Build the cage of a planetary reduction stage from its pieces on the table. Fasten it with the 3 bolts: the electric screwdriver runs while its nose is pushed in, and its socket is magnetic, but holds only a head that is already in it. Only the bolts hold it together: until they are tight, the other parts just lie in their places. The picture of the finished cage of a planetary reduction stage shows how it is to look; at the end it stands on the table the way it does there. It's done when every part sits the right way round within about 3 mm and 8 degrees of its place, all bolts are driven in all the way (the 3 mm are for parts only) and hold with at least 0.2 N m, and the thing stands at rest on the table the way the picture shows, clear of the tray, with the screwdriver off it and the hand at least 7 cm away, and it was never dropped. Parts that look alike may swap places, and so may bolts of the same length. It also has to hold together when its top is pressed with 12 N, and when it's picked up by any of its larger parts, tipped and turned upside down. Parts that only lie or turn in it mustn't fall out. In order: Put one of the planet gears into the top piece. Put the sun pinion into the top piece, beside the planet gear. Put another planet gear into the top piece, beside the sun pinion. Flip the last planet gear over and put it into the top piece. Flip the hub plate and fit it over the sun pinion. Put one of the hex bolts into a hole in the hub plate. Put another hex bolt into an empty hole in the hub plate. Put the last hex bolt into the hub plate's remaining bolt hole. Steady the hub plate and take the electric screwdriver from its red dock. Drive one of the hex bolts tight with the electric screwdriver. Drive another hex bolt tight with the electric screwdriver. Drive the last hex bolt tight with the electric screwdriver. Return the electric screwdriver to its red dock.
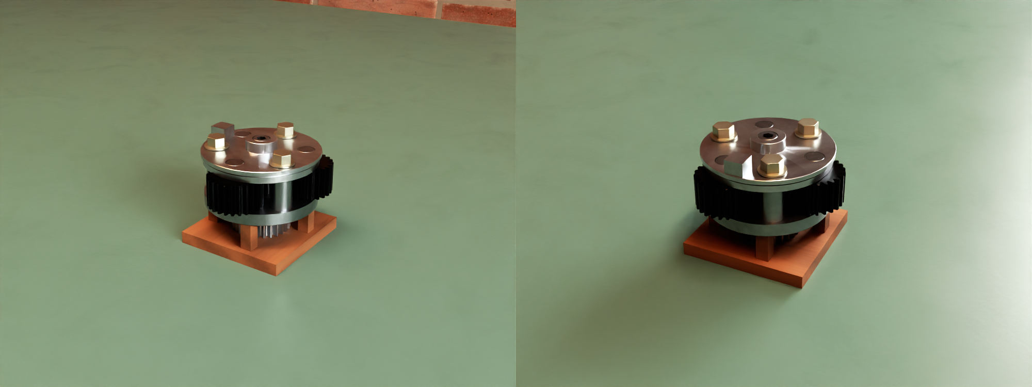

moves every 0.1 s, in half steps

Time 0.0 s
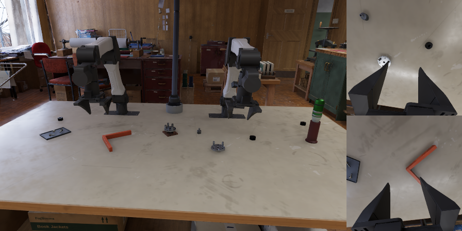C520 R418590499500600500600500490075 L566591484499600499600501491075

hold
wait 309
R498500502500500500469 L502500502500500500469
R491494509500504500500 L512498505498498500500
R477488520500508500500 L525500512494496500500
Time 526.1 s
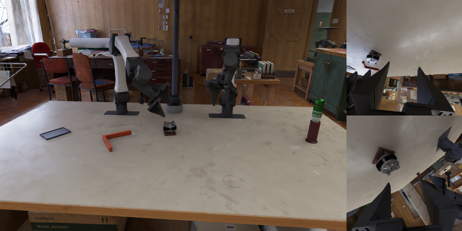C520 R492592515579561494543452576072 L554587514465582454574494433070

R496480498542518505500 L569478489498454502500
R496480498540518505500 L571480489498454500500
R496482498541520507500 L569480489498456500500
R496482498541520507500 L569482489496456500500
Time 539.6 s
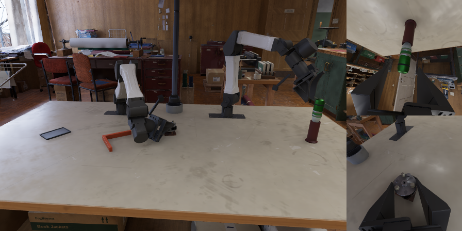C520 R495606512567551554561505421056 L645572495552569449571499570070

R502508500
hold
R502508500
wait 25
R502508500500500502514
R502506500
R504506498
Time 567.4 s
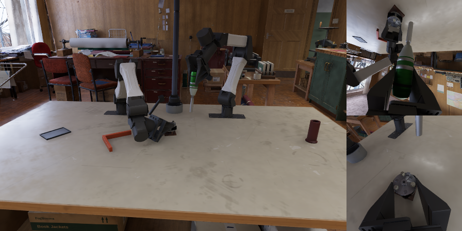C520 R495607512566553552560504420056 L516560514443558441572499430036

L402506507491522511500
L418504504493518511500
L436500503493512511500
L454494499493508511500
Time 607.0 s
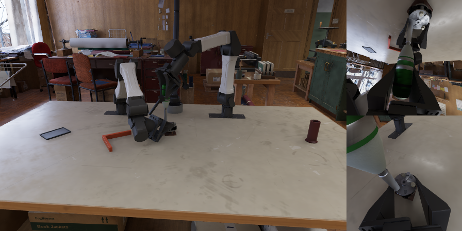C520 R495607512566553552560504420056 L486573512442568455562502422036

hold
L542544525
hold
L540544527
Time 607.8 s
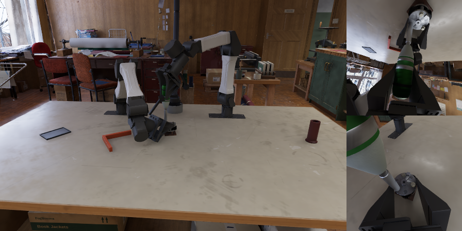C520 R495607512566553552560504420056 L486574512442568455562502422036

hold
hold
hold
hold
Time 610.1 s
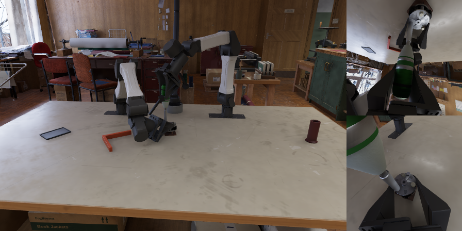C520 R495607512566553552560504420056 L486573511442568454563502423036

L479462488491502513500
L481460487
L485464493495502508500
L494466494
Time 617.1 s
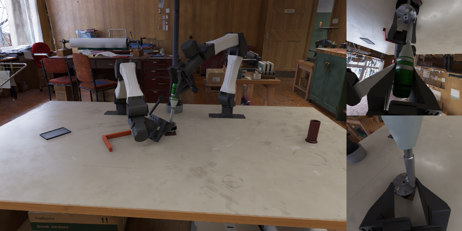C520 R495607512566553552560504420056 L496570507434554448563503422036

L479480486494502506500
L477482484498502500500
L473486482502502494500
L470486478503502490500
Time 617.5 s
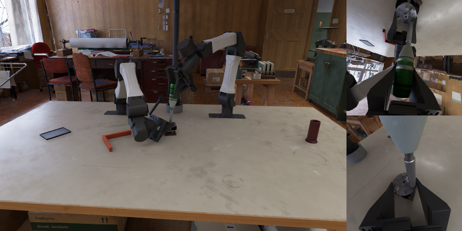C520 R495607512566553552560504420056 L494570506437559450563502422036

L468488478505500490500
L473488482501500492500
L479488486500500498500
hold
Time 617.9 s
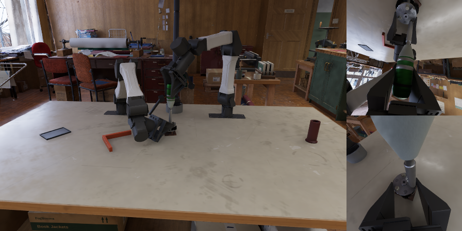C520 R495607512566553552560504420056 L491570504442567454563501422036

hold
L487488491494500504500
hold
hold
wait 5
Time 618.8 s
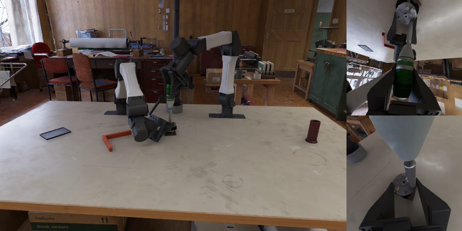C520 R495607512566553552560504420056 L491571504442567454563500422036

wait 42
L496494494496500504500
L504504502500500498500
L511516509504500494500
L519526515507500489500
L525534518511500485500
L530538522513500483500
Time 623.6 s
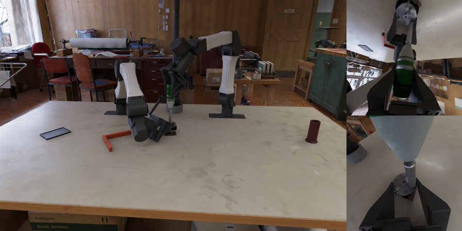C520 R495607512566553552560504420056 L492571505442567454563500422036

L534542526515500481500
L538546529516500479500
L540546531
L540544529
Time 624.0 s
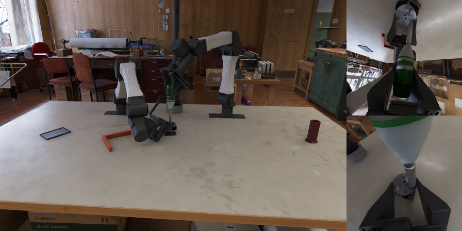C520 R495607512566553552560504420056 L492572505442567454563500422036

L538544529
hold
hold
L538544531
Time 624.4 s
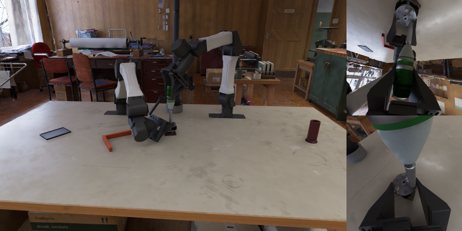C520 R495607512566553552560504420056 L492573505442567454563500422036

hold
L538546529
hold
hold
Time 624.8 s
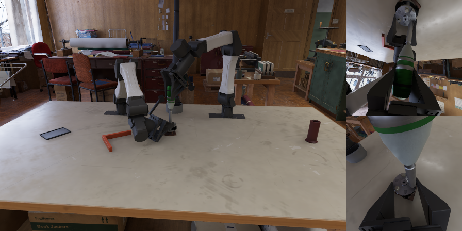C520 R495607512566553552560504420056 L492573505442567454563500422036

L540546529
hold
L538546531
hold
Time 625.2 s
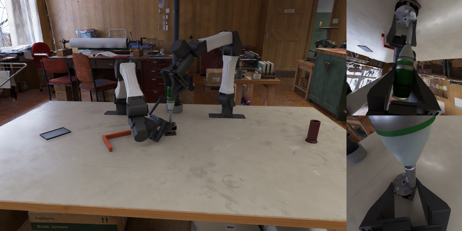C520 R495607512566553552560504420056 L492573505442567454563500422036

L538546529518500477500
hold
hold
L538546529
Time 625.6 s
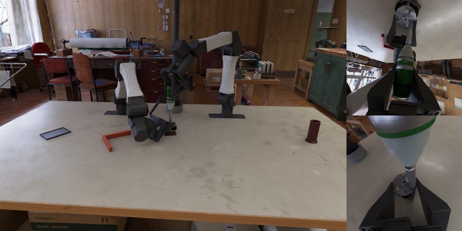C520 R495607512566553552560504420056 L492574505442567454563500422036

hold
hold
L538546531
hold
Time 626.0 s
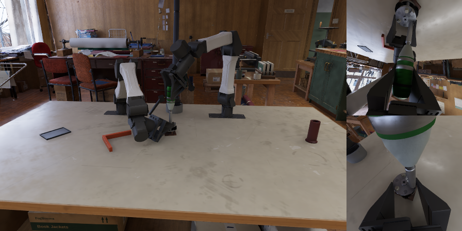C520 R495607512566553552560504420056 L492574505442567454563500422036

hold
hold
hold
hold
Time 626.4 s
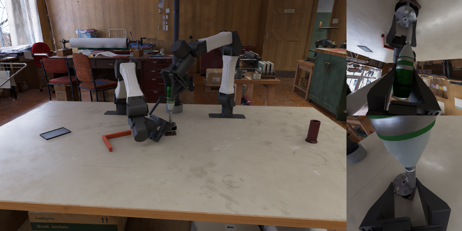C520 R495607512566553552560504420056 L492574505442567454563500422036

hold
hold
hold
hold
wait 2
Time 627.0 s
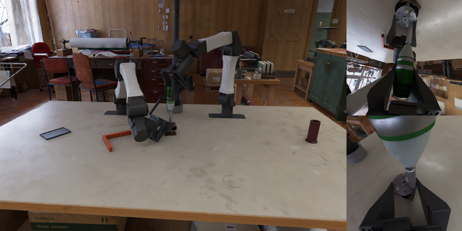C520 R495607512566553552560504420056 L492574505442567454563500422036

L540546531
L545550533518500475500
L545550535
hold
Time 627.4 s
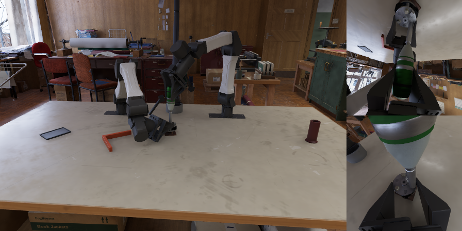C520 R495607512566553552560504420056 L492574505442567454563500422036

hold
hold
L545546533
hold
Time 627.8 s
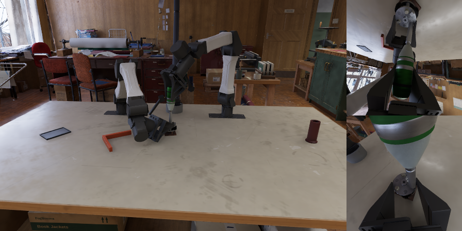C520 R495607512566553552560504420056 L492575505442567453563501423036

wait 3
L543544533
L532530524513502481500
L517512511507502489500
L502496500502502496500
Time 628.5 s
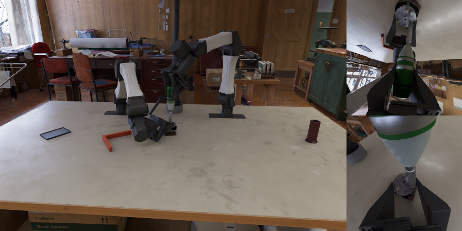C520 R495607512566553552560504420056 L492573504442567453563501423036

L487480493496502502500
L481468487493502509500
L479458484489502511500
L483460487491502511500
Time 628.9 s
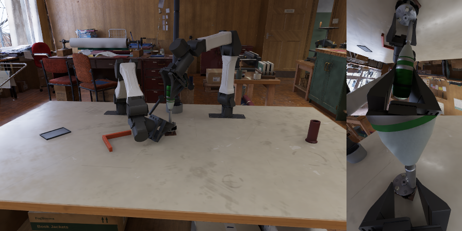C520 R495607512566553552560504420056 L491571504442566453563500423036

L489466491492502507500
L494466496496502504500
L494456494
L489446493
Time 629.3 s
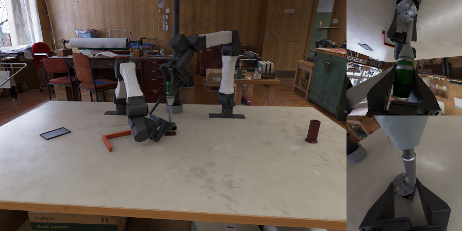C520 R495607512566553552560504420056 L491567504442567453563500422036

L487442493
L487452493
hold
hold
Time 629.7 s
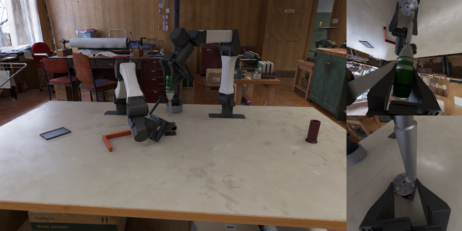C520 R495607512566553552560504420056 L491561504442567453563500422036

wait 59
L492486495
hold
hold
hold
hold
hold
hold
hold
hold
hold
hold
hold
hold
hold
hold
hold
hold
hold
hold
hold
hold
hold
hold
hold
hold
hold
hold
hold
hold
hold
hold
hold
hold
hold
hold
hold
hold
hold
hold
hold
hold
hold
hold
hold
hold
hold
R504508500498498498516
R504506498 L499482492494500506500
R504504498 L515476491494496506500
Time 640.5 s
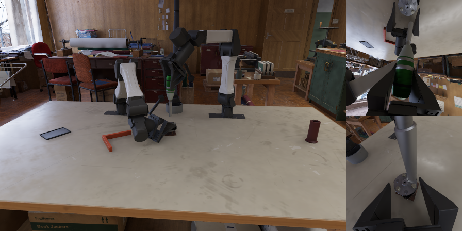C520 R495607513566553553560505420072 L492561504442567453563500423036

R506504496 L543466489494490504500
L571460485494484504500
R500500494496502498500 L591460481494478504500
R493494492 L601464480494474504500
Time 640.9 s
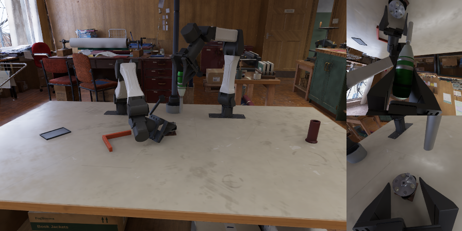C520 R495607512566553552560503420072 L507556502448567447572500430036

R487480487498506498500 L603466480494472504500
R476464480500508498500 L605468478494470504500
R470450472500512498500 L603470478494468504500
R466442468500514500500 L603474478492466505500
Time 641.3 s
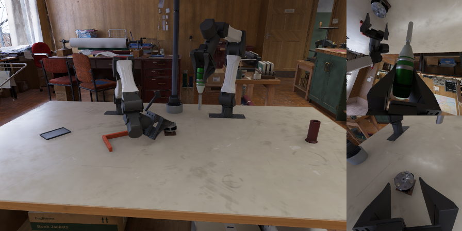C520 R491600508570553548555503417072 L527553500460567437584499446036

R463438467496516498500 L605476478492464505500
R461438467490516497500 L607476478494462504500
R464440469486514497500 L607476478494460504500
R470446472486512497500 L607478480494458502500
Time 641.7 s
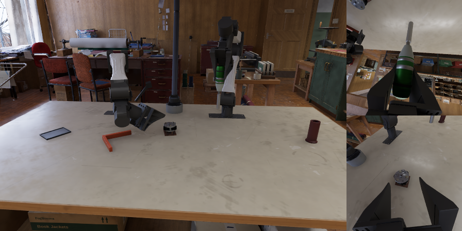C520 R484590502574555538547496412072 L548551497477567430595499468036

R476458478488510497500 L607478478492458503500
R483472485492508497500 L607480478492458503500
R489482491496504498500 L605480478492458503500
L605480478492458501500
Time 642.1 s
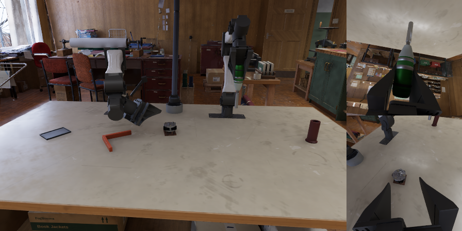C520 R481585499576556532544491411072 L568550495497567426600498494036

L607480478492458501500
L608482476492458501500
L611484478492458501500
L613484477492458499500
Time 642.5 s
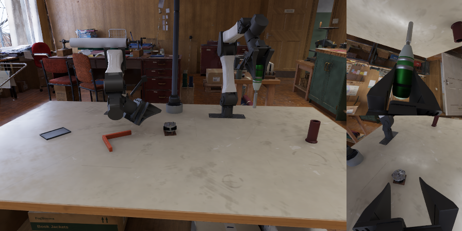C520 R481585499576556532544491411072 L589549493517568428598498521036

L614484475490460499500
L616484473490462499500
L618486473490464497500
L618486475492466497500
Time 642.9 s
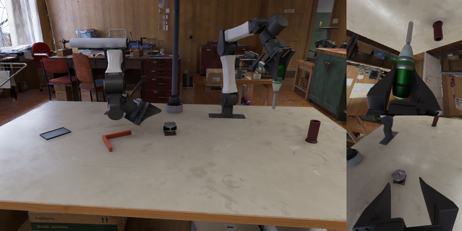C520 R481585499576556532544491411072 L610550491533568434590498543036

L618488475492468497500
L618490475492470497500
L618492475490472495500
L619494477492474495500
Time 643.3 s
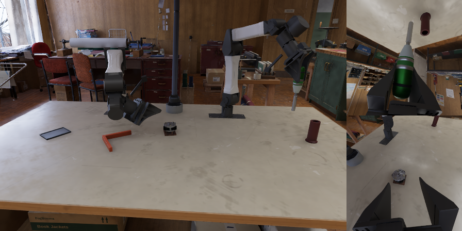C520 R481585499576556532544491411072 L630551489545568442581497559036

L613496477492478495500
L605498478492480495500
L589500481492484495500
L575500482492488495500
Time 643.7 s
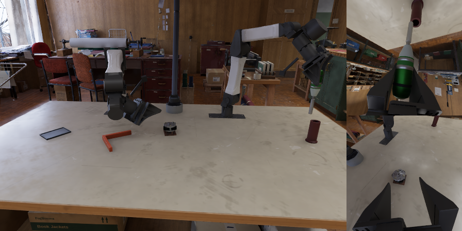C520 R481585499576556532544491411072 L647554487552568447573497568036

L555496486494490494500
L539492485
L527486486
hold
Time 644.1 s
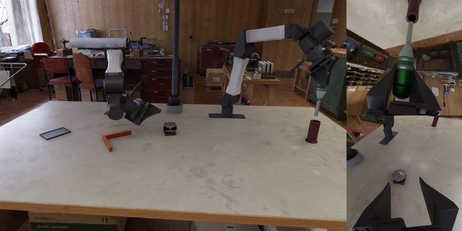C520 R481585499576556532544491411072 L652555486553568449571497571036

L511484489
hold
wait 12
L511484489
L513492489
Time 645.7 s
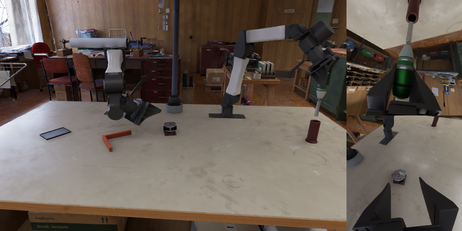C520 R481585499576556532544491411072 L653555487553568450571497571036

L517504487
L517520487
L515534487491500493500
L509542487
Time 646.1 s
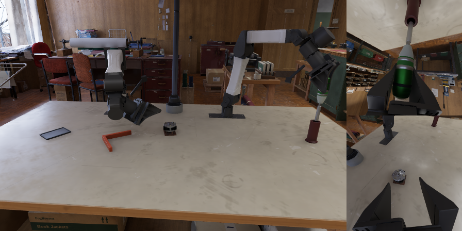C520 R481585499576556532544491411072 L654562486553568450570497571036

L507548489
L507546491
L505544490
L507532489
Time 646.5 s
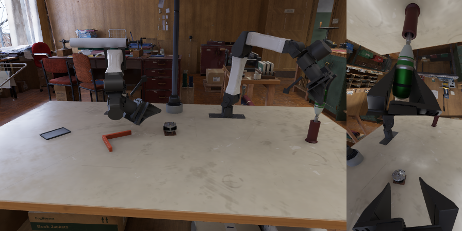C520 R481585499576556532544491411072 L653574486553568450571497571036

L507516489
L509500487
hold
hold
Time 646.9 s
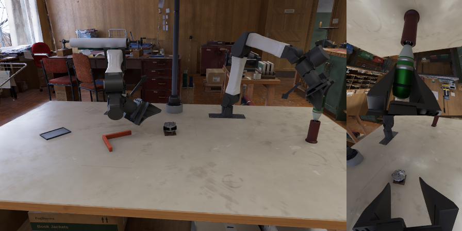C520 R481585499576556532544491411072 L653579486553568449571497571036

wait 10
L509482489
L509486489
L509488489
L511490489
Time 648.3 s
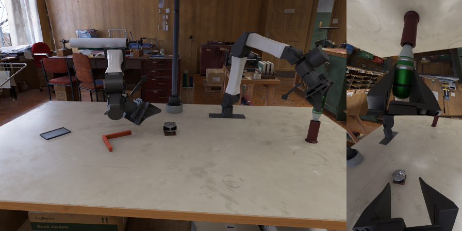C520 R481585499576556532544491411072 L653580487553568450571497571036

L511490489
L511490489
L509492487
L509492487
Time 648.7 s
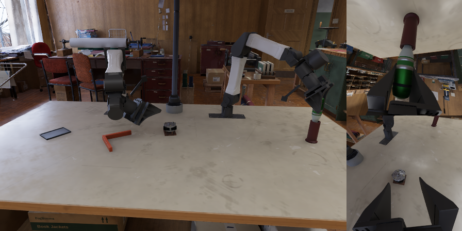C520 R481585499576556532544491411072 L653582487553568449571497571036

L511492487
L511492487
hold
L509490489
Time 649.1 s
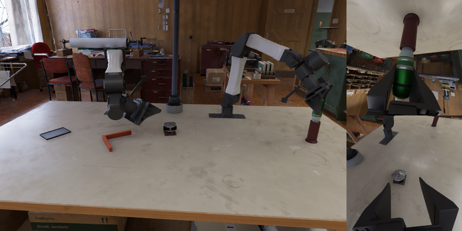C520 R481585499576556532544491411072 L653583486553568449571497571036

L509488489
hold
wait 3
L509486489494500494530
hold
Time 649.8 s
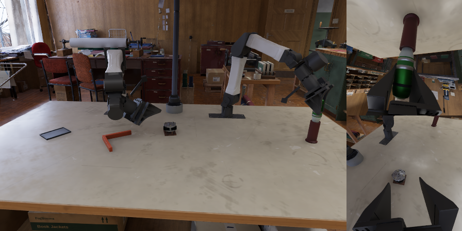C520 R481585499576556532544491411072 L653583486554567449571497571047

hold
hold
hold
L500488498
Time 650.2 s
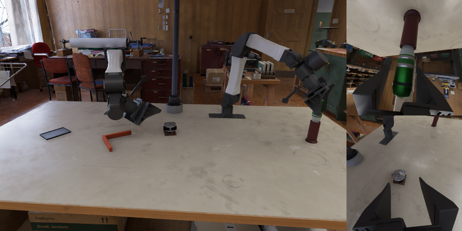C520 R481585499576556532544491411072 L654582486555566448571497571066

L494480504
L483468513
L474460522
L468456528
